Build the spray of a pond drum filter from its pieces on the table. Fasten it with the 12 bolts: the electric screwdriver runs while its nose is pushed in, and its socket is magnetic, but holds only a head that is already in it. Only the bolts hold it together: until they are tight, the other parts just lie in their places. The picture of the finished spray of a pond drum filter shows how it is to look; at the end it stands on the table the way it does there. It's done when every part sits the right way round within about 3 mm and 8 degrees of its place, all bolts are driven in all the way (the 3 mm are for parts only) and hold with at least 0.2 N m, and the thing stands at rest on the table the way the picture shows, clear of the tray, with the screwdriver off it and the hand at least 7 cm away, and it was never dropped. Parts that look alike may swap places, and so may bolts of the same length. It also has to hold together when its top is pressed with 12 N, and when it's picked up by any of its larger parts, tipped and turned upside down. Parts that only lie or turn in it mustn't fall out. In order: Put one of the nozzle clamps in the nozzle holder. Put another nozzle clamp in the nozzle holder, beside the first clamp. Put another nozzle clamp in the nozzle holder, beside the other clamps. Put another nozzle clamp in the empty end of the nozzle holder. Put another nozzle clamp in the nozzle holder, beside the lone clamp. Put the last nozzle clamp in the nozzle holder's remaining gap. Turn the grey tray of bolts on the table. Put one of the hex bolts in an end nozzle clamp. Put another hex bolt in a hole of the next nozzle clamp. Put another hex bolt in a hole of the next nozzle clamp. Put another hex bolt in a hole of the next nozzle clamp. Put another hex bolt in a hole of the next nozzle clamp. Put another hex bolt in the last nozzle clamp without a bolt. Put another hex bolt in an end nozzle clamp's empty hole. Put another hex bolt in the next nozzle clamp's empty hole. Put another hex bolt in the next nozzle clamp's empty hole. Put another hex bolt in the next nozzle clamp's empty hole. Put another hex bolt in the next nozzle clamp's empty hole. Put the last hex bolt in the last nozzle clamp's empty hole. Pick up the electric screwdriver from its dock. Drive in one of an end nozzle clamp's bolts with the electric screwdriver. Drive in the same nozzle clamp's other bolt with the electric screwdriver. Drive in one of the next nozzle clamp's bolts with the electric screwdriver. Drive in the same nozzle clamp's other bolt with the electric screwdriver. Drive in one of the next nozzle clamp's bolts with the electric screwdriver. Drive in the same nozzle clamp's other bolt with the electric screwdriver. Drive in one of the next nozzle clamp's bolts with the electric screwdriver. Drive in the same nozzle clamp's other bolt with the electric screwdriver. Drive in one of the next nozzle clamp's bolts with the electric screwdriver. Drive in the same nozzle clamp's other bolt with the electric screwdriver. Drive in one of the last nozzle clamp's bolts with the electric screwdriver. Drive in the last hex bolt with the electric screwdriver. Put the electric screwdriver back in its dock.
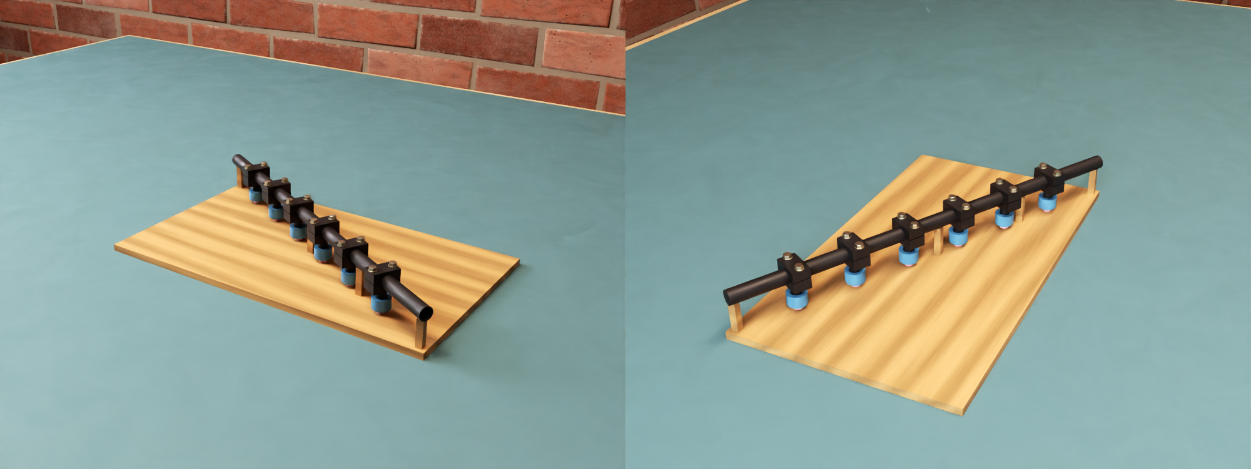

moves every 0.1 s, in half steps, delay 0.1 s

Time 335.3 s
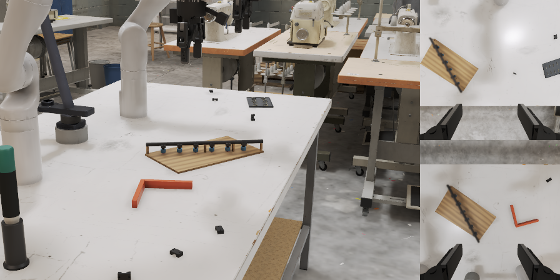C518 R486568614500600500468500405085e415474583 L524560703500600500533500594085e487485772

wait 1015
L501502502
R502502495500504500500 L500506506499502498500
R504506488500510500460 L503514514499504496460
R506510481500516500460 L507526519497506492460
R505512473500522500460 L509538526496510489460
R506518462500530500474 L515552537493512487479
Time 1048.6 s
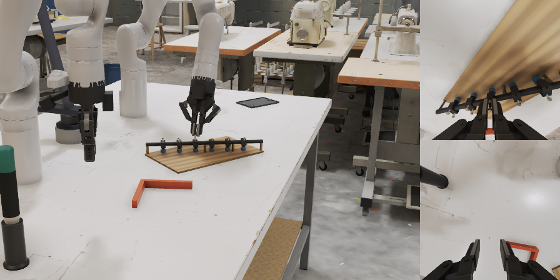C518 R434604536500600499486501599034e403470586 L489628652487591460596502473006e478485714

hold
hold
hold
hold
hold
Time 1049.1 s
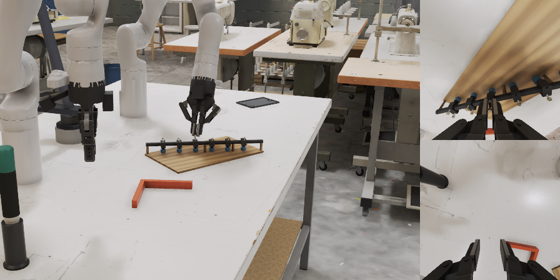C518 R434604536500600499486501599034e403470586 L489628652487591460596502473006e478485714

hold
hold
hold
hold
hold
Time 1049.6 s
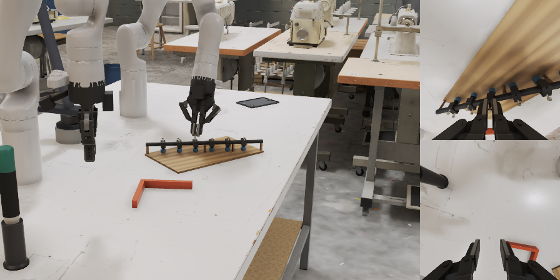C518 R434604536500600499486501599034e403470586 L489628652487591460596502473006e478485714

hold
hold
hold
hold
hold
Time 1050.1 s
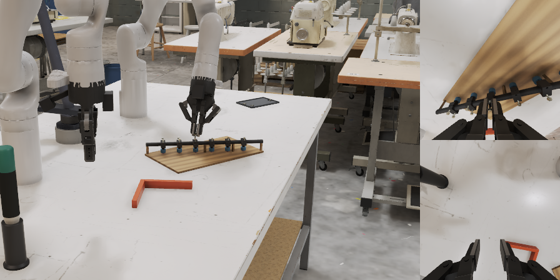C518 R434604536500600499486501599034e403470586 L489628652487591460596502473006e478485714

hold
hold
hold
hold
hold
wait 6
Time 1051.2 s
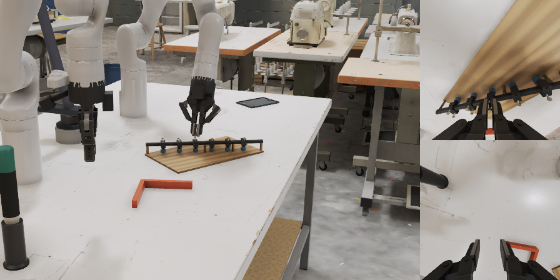C518 R434604536500600499486501599034e403470586 L489628652487591461596502473006e478485714

hold
hold
hold
L499502496
L499500496
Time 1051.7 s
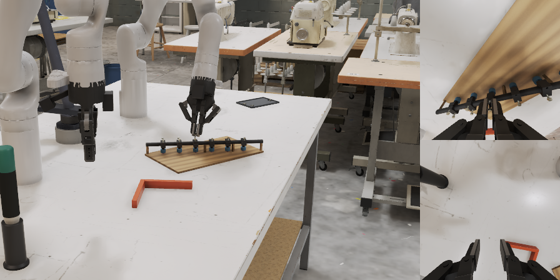C518 R434604536500600499486501599034e403470586 L489628652487591461596502473006e478485714

L497498499
hold
hold
L501500502
L501502502
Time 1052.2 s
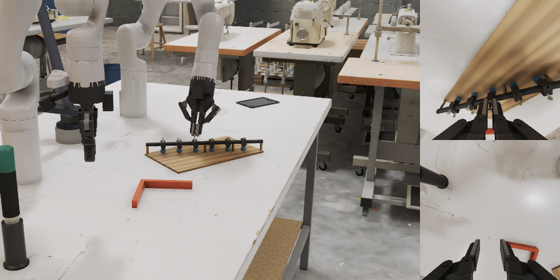C518 R434604536500600499486501599034e403470586 L488627652487591461596502473006e478485714

hold
L499502498
L501502497
hold
hold
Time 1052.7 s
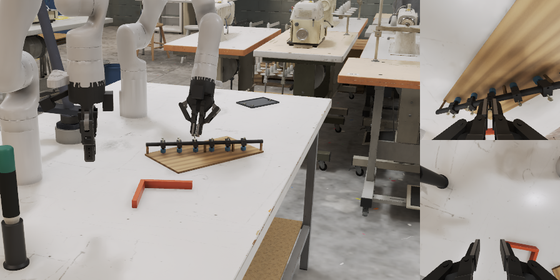C518 R434604536500600499486501599034e403470586 L489628652487591460596502473006e478485714

L499500498
hold
hold
hold
hold
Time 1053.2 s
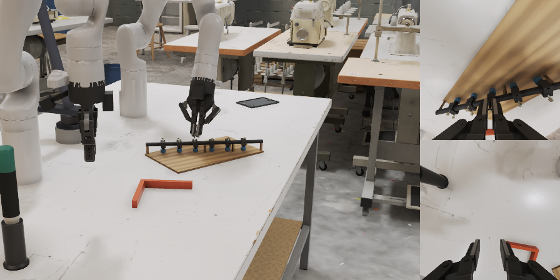C518 R434604536500600499486501599034e403470586 L489628652487591461596502474006e478486713

hold
hold
hold
hold
hold
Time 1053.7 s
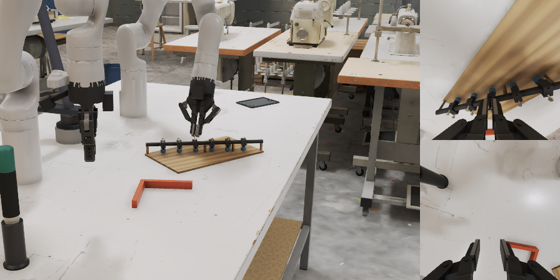C518 R434604536500600499486501599034e403470586 L489628652487591461596502473006e478485713

hold
hold
hold
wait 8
L499502498
L499504498
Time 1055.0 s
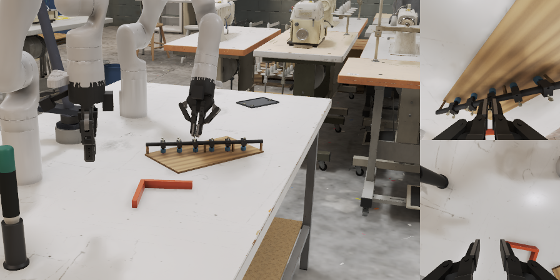C518 R434604536500600499486501599034e403470586 L489628652487591461596502473006e478485713

L502506499
L502506499
L502506499
L500506500
hold
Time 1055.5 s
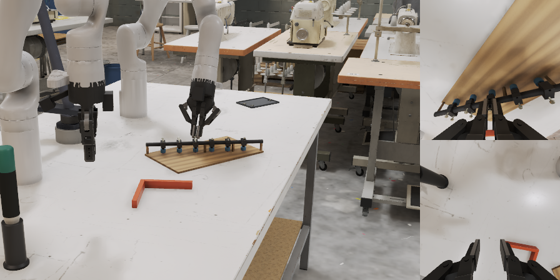C518 R434604536500600499486501599034e403470586 L489629652487591461596502473006e479486713

L500504500
L502502499
hold
hold
L501502502
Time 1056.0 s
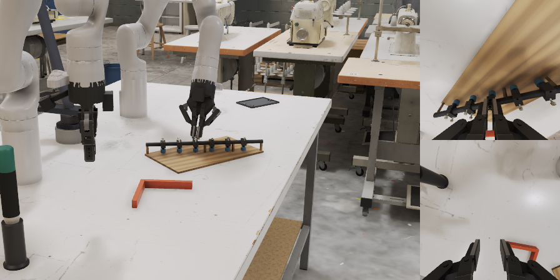C518 R434604536500600499486501599034e403470586 L489630652487591460596503473006e480487713

hold
hold
hold
hold
hold
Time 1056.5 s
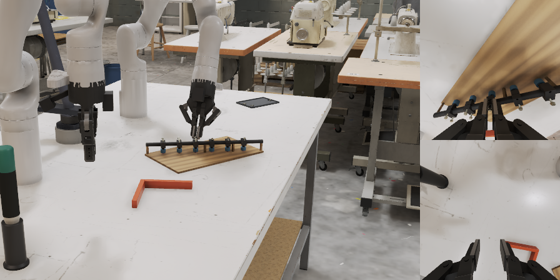C518 R434604536500600499486501599034e403470586 L489630652487591460596502473006e480487713

hold
L500504500
hold
hold
hold
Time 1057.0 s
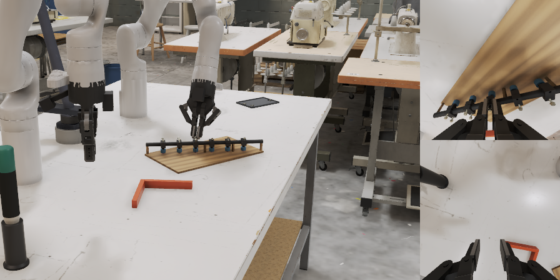C518 R434604536500600499486501599034e403470586 L489630652487591460596502473006e480487713

hold
hold
hold
hold
hold
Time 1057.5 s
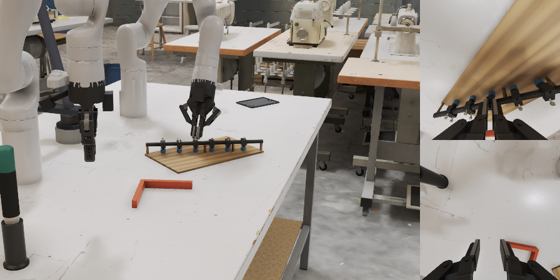C518 R434604536500600499486501599034e403470586 L489630652487591460596502473006e480487713

hold
hold
hold
hold
hold
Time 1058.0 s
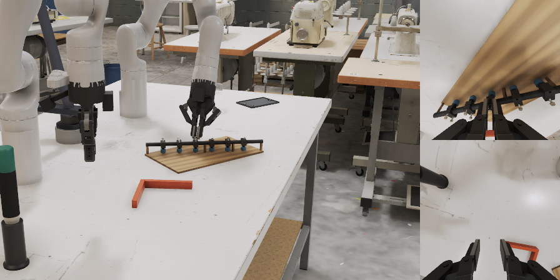C518 R434604536500600499486501599034e403470586 L489630652487591460596502473006e480487714

hold
hold
hold
hold
hold
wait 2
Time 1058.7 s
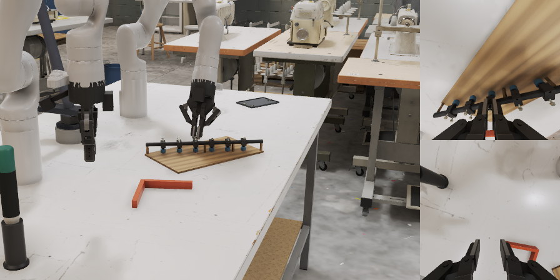C518 R434604536500600499486501599034e403470586 L489630652487591460596502473006e480487713

hold
hold
hold
hold
hold
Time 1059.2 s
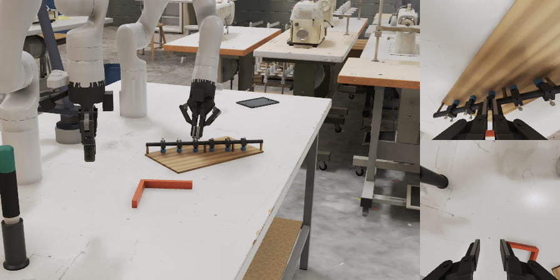C518 R434604536500600499486501599034e403470586 L489630652487591460596502473006e480487714

hold
hold
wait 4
L500504500502500499505
hold
hold
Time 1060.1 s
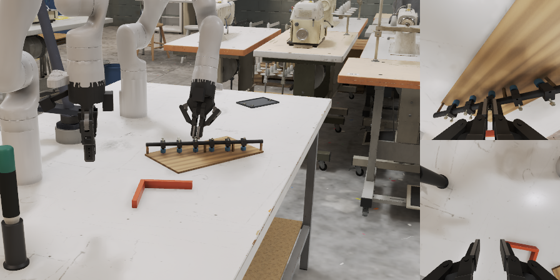C518 R434604536500600499486501599034e403470586 L489630652487591460596502473006e480487713

hold
hold
hold
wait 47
L500498500
L500494500
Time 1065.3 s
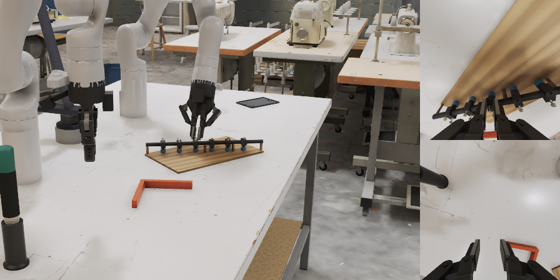C518 R434604536500600499486501599034e403470586 L489630652487591461596502474011e480487713

L501488502
L505482509502500499500
L512480521506498500500
L519478536510494499500
L527480552514492497500
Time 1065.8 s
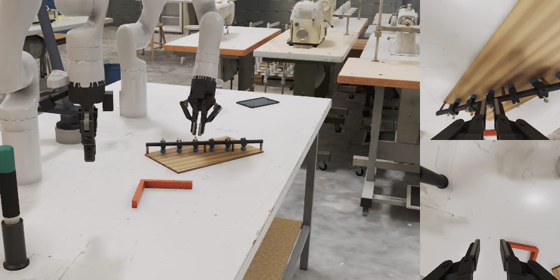C518 R434604536500600499486501599034e403470586 L490627654488592462597502474011e476484714

L536486566520490495500
L545492579523490494500
L548494587524488496500
L550498593527488497500
L548500593527488497500
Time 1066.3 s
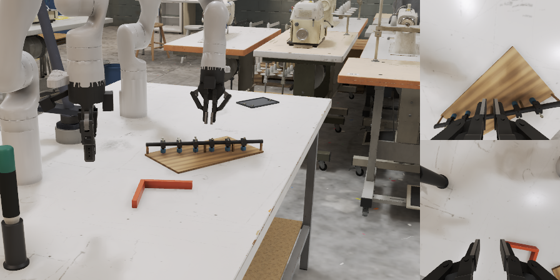C518 R434604536500600499486501599034e403470586 L500623672494597477599502483011e467480714

L550502593527488497500
L550504593527488497500
L550504593527488497500
L550504593527488499500
L549502591527488499500
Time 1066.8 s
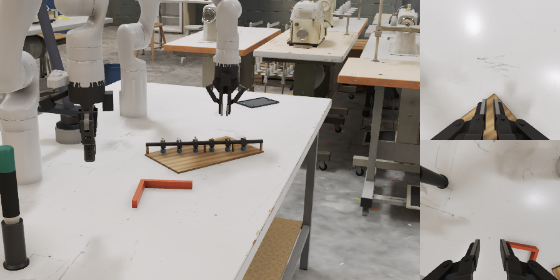C518 R434604536500600499486501599034e403470586 L512623695498600498600502495011e467482710

L545504590527488499500
L543504591528488501500
L546504592528488501500
L549504595526488501500
L547508596526488501500
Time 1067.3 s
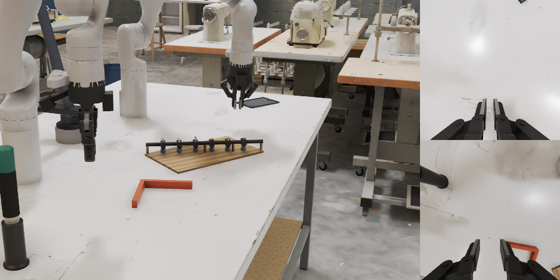C518 R434604536500600499486501599034e403470586 L524623719497598521600502506011e473488704

L546510594526488501500
L542508589527488503500
L546508592527488503500
L547510589525488504500
L545512590525488504500e567564491
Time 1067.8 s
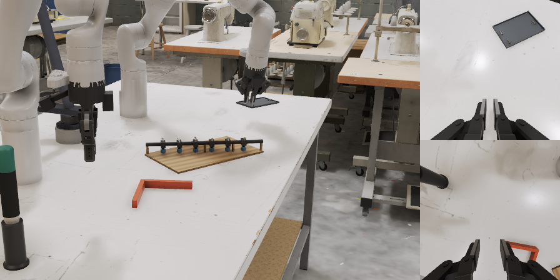C518 R434604536500600499486501599034e403470586 L536625743491591542598502518011e486500697

L545510590525488506500
L548508591525488506500
L548508593525488506500
L546510592525488506500
L545512590524488506500
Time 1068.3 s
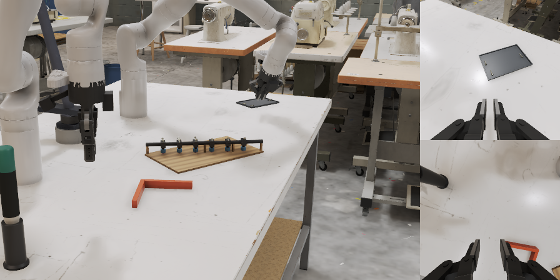C518 R434604536500600499486501599034e403470586 L548627767481579559596501529011e504518697

L546512586524490506500
L546514588524490508500
L543518584522488509500
L536518578520490508500
L527518565515492507500
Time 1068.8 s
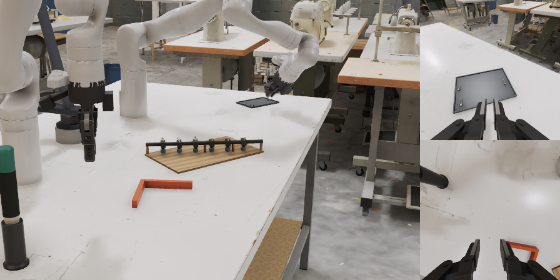C518 R434604536500600499486501599034e403470586 L560630789469563571592501539011e521542706

L518518551512496504500
L510516539510496503500
L507514519
L501510510
hold
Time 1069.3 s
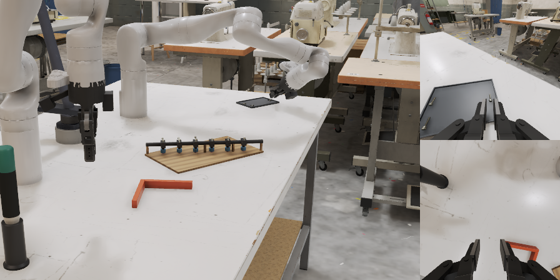C518 R434604536500600499486501599034e403470586 L564635801463554575590501544011e529557715

hold
hold
hold
hold
hold
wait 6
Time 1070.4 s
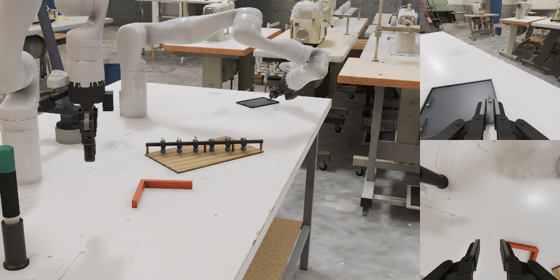C518 R434604536500600499486501599034e403470586 L564635802463554575590500544011e529557715

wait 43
L500500500500502500500
L498502505500506500500
L494504513500510500500
L488506519500514500500
L486508520500514500500
L490508514500510500500
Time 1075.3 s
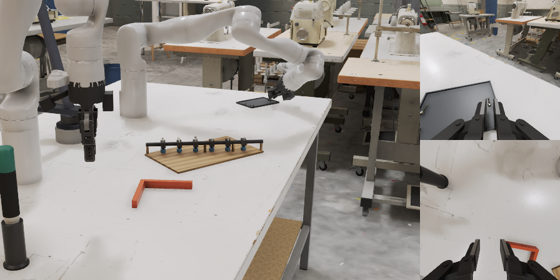C518 R434604536500600499486501599034e403470586 L563636804468554578593501538011e527555712

L496506506500506500500
L498506501
hold
L494504502
L494504500
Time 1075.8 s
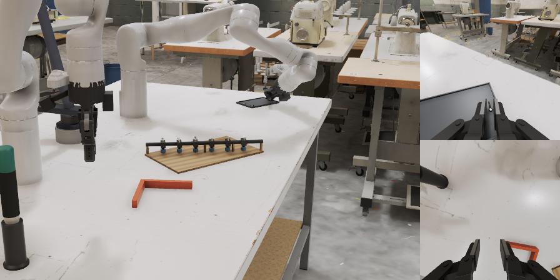C518 R434604536500600499486501599034e403470586 L562637806472554579594501533011e526553709

L494504500
L497502499
L497500499
L495500498
L495500498
